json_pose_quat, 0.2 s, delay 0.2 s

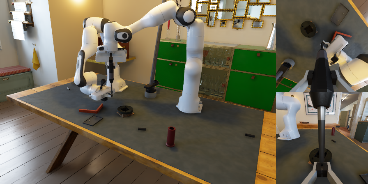R 399 -102 108, 0 100 0, 100 0 0, 2. L 399 -91 319, 0 -1 -100, 64 -76 1, 32. Camera 1394 772 633, -79 -51 -35, -55 83 3
{"right": {"position": [0.399, -0.102, 0.108], "rotation": [0.501, -0.499, -0.500, -0.500], "gripper": 0.002}, "left": {"position": [0.399, -0.091, 0.319], "rotation": [0.004, 0.939, 0.343, -0.002], "gripper": 0.032}}

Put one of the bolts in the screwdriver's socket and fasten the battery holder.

{"right": {"position": [0.399, -0.101, 0.113], "gripper": 0.000}, "left": {"position": [0.399, -0.091, 0.320], "gripper": 0.000}}
